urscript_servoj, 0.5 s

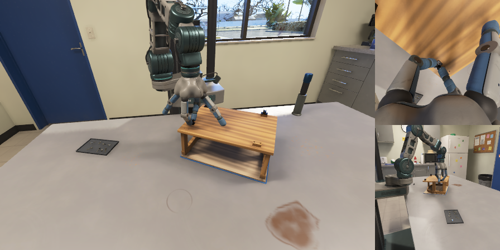R joints 62 -79 15 109 0 56 50, 482 -47 152, 0 0 -100, 83 -56 0, 11, tips 0 -15 157, 117 0 144, 0 15 157, -114 0 146. Torso joints 550. Base. Camera 1024 -125 448, -86 10 -51, 14 99 -4
servoj([1.0865, -1.3713, 0.2613, 1.9108, 0.0026, 0.9726, 0.8760])
rq_move(237)
set_thumb([0.000, -0.015, 0.157])
set_index([0.117, 0.000, 0.144])
set_middle([0.000, 0.015, 0.157])
set_ring([-0.114, 0.000, 0.146])
set_torso([0.550])
set_base([0.000, 0.000, 0.0000])

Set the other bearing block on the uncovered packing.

servoj([1.0469, -1.3443, 0.2428, 1.8527, 0.0033, 1.0494, 0.8880])
rq_move(255)
set_thumb([0.000, -0.013, 0.156])
set_index([0.112, 0.000, 0.148])
set_middle([0.000, 0.011, 0.156])
set_ring([-0.112, 0.000, 0.147])
